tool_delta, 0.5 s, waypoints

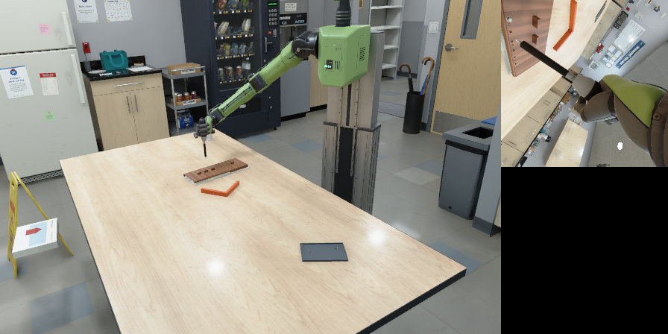R -312 572 1776, -85 5 -52, 52 3 -85, 0, tips 35 64 102, 20 38 67, 5 37 67, -9 35 60. Base. Camera 778, -2 40 92, 100 4 0

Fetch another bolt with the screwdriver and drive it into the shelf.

R497513504499500500500t500501499i501506491m500509492r499509492 B500500500
